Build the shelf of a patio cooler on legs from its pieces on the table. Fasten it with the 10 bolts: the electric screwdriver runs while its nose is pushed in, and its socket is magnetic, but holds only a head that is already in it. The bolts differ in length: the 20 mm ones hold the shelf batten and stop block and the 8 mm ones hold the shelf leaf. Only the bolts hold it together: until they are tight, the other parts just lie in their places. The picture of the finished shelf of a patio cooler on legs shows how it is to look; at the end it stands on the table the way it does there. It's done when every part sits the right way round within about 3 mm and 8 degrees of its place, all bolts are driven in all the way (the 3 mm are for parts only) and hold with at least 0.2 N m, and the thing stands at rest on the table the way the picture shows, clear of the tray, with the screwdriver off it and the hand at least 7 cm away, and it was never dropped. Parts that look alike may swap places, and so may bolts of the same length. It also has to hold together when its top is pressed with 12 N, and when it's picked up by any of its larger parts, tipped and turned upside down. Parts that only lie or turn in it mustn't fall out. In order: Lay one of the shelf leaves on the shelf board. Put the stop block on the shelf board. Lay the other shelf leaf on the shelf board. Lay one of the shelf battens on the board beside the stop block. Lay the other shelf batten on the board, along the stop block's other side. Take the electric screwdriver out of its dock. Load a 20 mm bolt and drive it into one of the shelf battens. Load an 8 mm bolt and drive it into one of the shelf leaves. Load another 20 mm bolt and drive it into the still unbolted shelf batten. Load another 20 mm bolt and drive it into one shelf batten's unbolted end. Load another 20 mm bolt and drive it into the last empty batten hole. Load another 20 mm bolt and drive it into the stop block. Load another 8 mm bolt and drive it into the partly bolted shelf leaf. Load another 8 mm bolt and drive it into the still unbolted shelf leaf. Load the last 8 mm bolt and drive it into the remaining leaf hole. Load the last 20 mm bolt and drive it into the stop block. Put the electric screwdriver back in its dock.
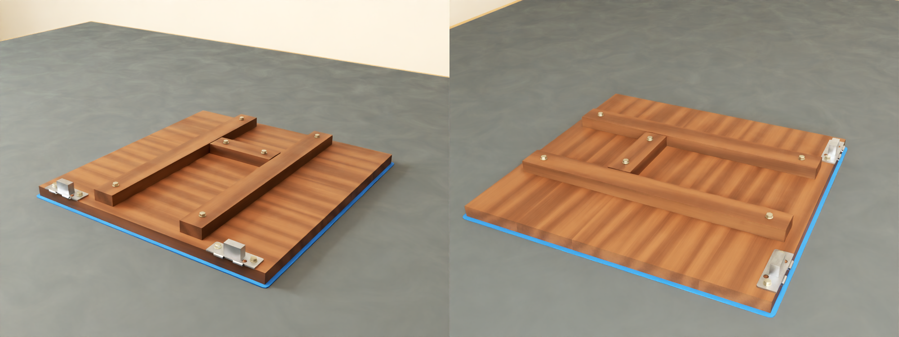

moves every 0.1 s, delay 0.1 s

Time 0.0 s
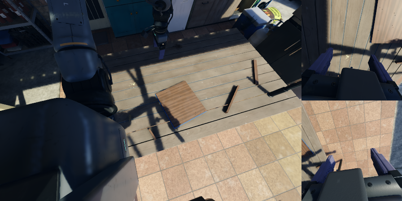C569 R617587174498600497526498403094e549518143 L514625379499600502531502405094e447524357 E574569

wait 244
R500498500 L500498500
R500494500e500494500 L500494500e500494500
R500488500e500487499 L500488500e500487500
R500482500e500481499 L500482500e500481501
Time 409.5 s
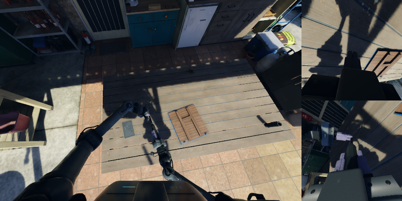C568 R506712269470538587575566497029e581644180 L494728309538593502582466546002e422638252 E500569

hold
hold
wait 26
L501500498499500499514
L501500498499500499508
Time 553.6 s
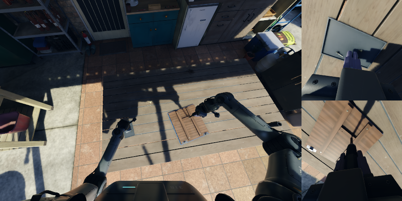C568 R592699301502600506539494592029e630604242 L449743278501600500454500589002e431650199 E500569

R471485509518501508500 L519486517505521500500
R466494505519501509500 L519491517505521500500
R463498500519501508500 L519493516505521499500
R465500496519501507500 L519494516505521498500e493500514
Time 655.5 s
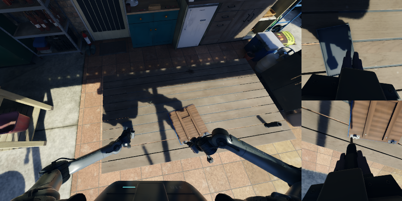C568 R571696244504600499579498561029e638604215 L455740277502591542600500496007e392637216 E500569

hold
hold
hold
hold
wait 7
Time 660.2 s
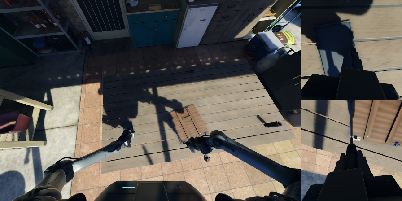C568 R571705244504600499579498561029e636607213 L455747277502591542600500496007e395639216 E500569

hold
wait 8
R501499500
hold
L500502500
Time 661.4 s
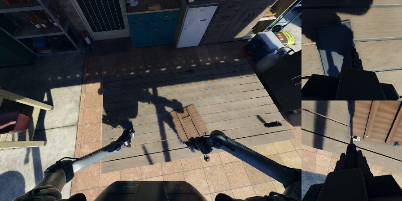C568 R571704244504600499579498561029e636607213 L455746277502591542600500496007e395639216 E500569

R500501500 L500503500500500500493
R501503500
R501503499
hold
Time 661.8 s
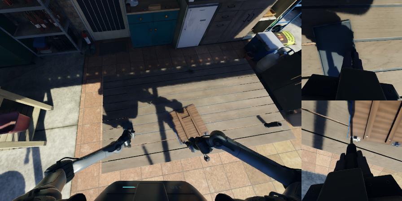C568 R571705244504600499579498561029e636607213 L455747277502591542600500496005e395639216 E500569

hold
hold
hold
hold
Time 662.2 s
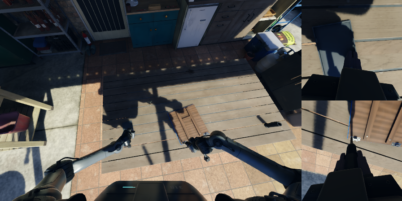C568 R571706244504600499579498561029e636607213 L454747277502591542600500496002e395639216 E500569

hold
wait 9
R501502501
R501504501
R501505500
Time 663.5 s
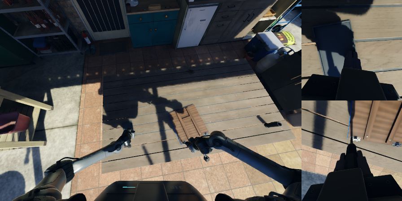C568 R571706244503600499579498561029e636607213 L454747277502591542600500496002e395639216 E500569

R500505500
R500503500
hold
R501503500
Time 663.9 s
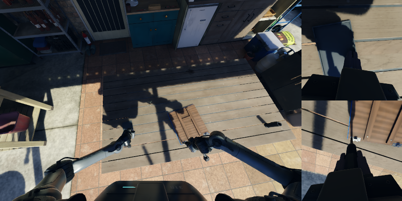C568 R571707244503600499579498561029e636608213 L454747277502591542600500496002e395639216 E500569

R501504500
hold
hold
hold
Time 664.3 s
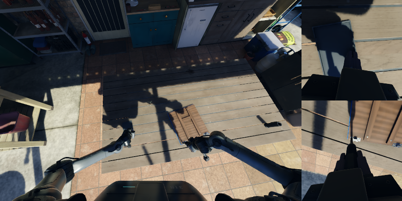C568 R571707244503600499579498561029e636608213 L455747277502591542600500496002e395639216 E500569

R500503500
R500504500
hold
hold
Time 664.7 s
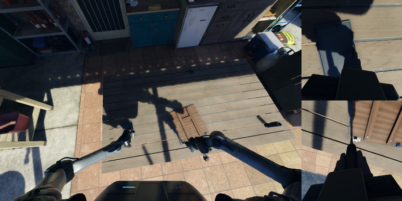C568 R571707244503600499579498561029e635608213 L455747277502591542600500496002e395639216 E500569

hold
R501503500
R501503500
hold
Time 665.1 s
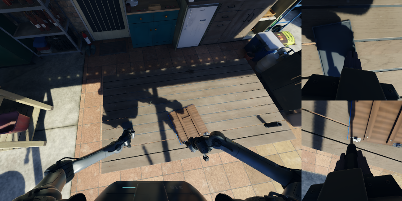C568 R571707244503600499579498561029e636608213 L455747277502591542600500496002e395639216 E500569

hold
hold
hold
hold
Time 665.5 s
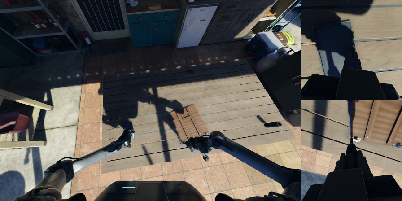C568 R571707244503600499579498561029e636608213 L455747277502591542600500496002e395639216 E500569

R501504500
hold
hold
hold
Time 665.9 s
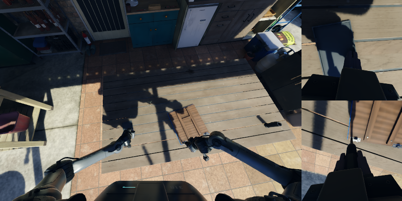C568 R571708244503600499579498562029e636608213 L455747277502591542600500496002e395639216 E500569

hold
hold
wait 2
Re497505493
hold
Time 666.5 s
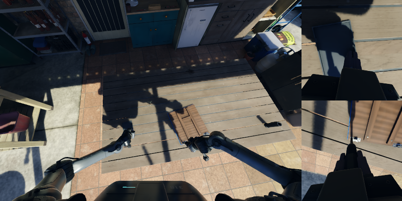C568 R571708244503600499579498561029e635609212 L455747277502591542600500496002e395639216 E500569

hold
hold
hold
hold
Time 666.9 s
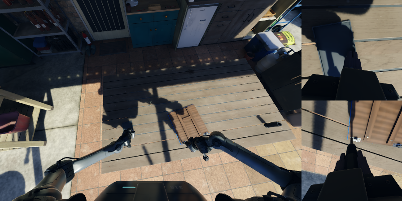C568 R571708244503600499579498561029e635609211 L455747277502591542600500496002e395639216 E500569

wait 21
R501495500 L501494500
R501485501501500499500 L502484500
R500479510504499499500 L508478508498497498500
R498475521509497499500 L518479518496493495500e502500507
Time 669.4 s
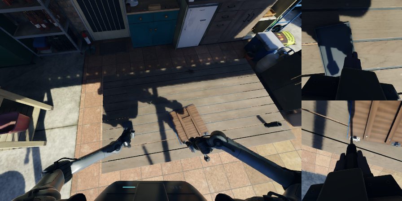C568 R571702245504600502579496562029e636607212 L456741278502591541600499498002e393638216 E500569

R496481527512495499500 L522483523495492494500
R492490527514495499500 L520489520495493494500
R489496525514495500500 L518494517496493494500
R489498524514495500500 L517495517496493494500
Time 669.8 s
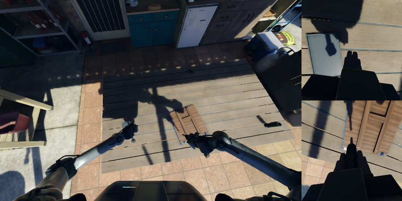C568 R568698257504598521574482565029e637605211 L464736287506593535599490510002e398641219 E500569

R490498521513495500500 L516495516497494495500
R489499515512496500500 L513496513498495496500
R488499511510496501500 L512496511498495496500
R488500510510497501500 L511496510498496496500
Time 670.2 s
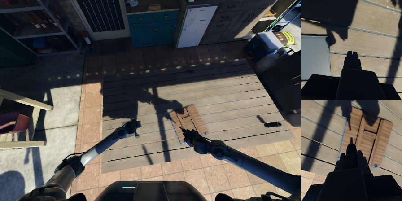C568 R564698264502592538570471566029e637605208 L471734293510594532597484519002e405644220 E500569

R488500510510497500500 L511496511498496497500
R487501508510496500500 L511497511498496497500
R482502509512496501500 L515496515498494495500
R475505508514495502500 L519493520497492493500
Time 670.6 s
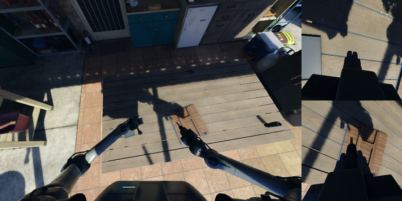C568 R558699269499585553566461564029e633613205 L476732298513595530594478526002e411646222 E500569

R468507506516494502500 L521492523497492492500
R465507504518494502500 L523492525497491492500
R460507499519494503500 L524493525497491492500
R456508495518494503500 L524495524498491492500e524502516
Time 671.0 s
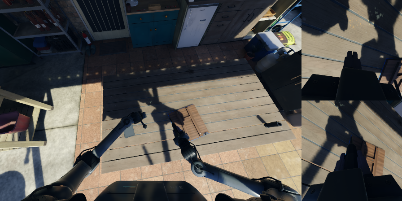C568 R543703270491569572562448558029e620627199 L486729309521594527586469540002e423648226 E500569

R455510491517494503500 L519499518499493494500
R456512488516494504500e466524492 L511504512499497497500
R457513485514494504500 L505505505
R457512486513495504500
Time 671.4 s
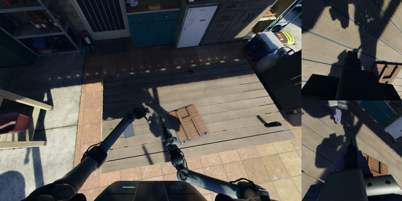C568 R524708266481549585560437549029e605638195 L492730314525593527582465546002e429648231 E500569

R460513491511496504500
R465513497508497503500
R476511505505498501500
R486508510502499501500
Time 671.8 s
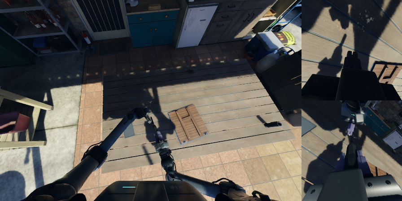C568 R509714265475537590561434544029e590645194 L491730314525593527582465546002e429648231 E500569

R495504508501499501500
R499500504
hold
hold
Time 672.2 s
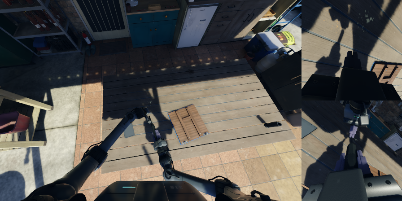C568 R507715267474536590561434544029e588646195 L492730314525593527582465546002e429648231 E500569

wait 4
R500500500501500500500
hold
hold
hold
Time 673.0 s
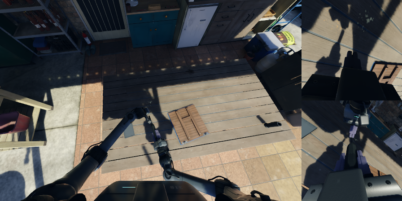C568 R507715267474536590561434544029e588646195 L491730314525593527582465546002e429648231 E500569

hold
hold
R500499500
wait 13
L501497495
L502494490
L502495490
L502497493
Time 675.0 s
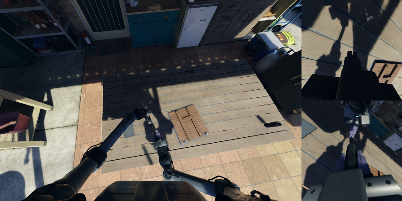C568 R507715267474536590561434544029e588646195 L492729312525593527582465546002e427648228 E500569

L501498497
L501498499
hold
hold
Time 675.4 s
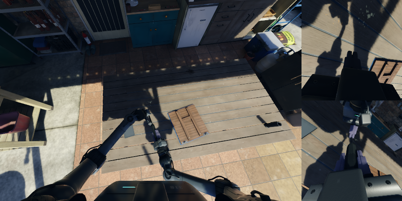C568 R507715267474536590561434544029e588646195 L492728310525593527582465546002e427649227 E500569

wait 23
L500501500
L500501499
hold
L500500498
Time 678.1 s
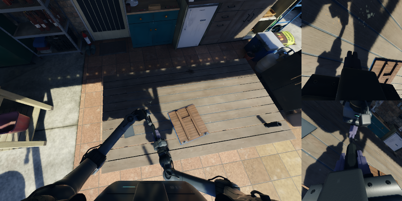C568 R507715267474536590561434544029e588646195 L493728310525593527582465546002e427649227 E500569

L500499498
L501499497
L501499496
L502498496
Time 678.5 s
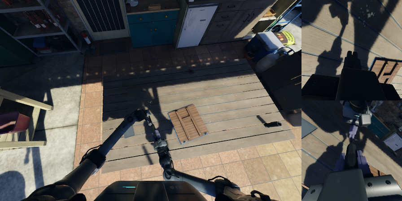C568 R507715266474535590561434544029e588646195 L492728309525593528582465546002e426649226 E500569

hold
R500500502499502504500
R500500502495506514500
R500500502491510526500
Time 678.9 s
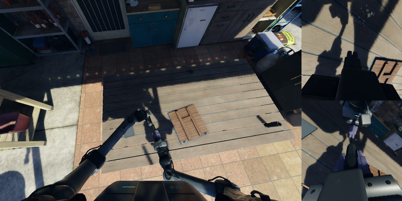C568 R507715266474535590565438543029e588646194 L493727309524593528582465546002e426649226 E500569

R500500502489514535500e498499492
R500500501487516540500
R499499502486517542500
R500499501486518542500
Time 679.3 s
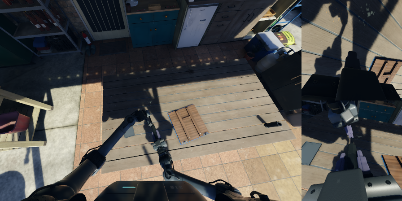C568 R506714267473538589594490533029e587645189 L493727309525593528582465546000e426649226 E500569

R500499501486518543500
R500499501487516541500
R501499501489514534500e495498491
R500499500492511525500
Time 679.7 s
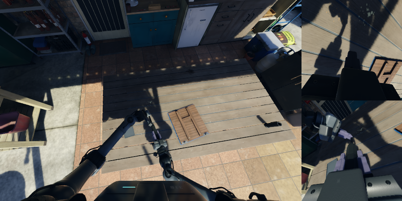C568 R506712267471539587588547508029e585644184 L493727309525593527582465546000e427649226 E500569

R500500501496506513500
hold
hold
hold
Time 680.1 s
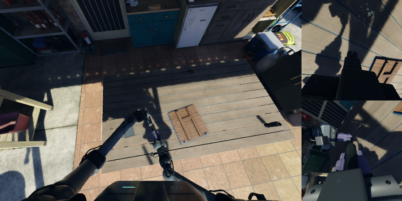C568 R506712268470539587575566496029e584644182 L493727308525593527582465546002e427649226 E500569

hold
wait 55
L500501499500499500514
L500501499500499500508
hold
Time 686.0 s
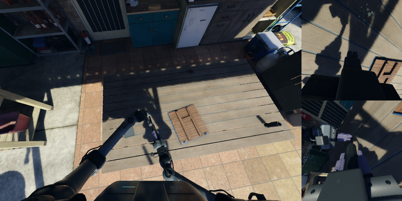C568 R506712267470540587575566495029e584644182 L493728308525593528581465546002e427649226 E500569

hold
R499499500 L500499500500501500530
R503496494500499501500 L496494497
R507492486499497500500 L490487493499502500500
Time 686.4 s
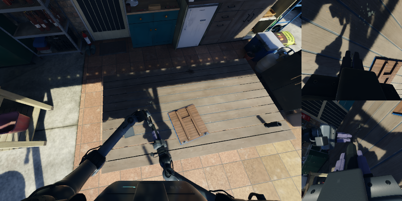C568 R507711267471540587575566495029e585643181 L492727308525593528582465546010e426649225 E500569

R517490490495491497500 L479488487498505502500
R526489504489482495500 L468493482497508504500
R532487516486476493500 L462496480496510504500e478497489
R533487518486475490500 L458497479495512505500
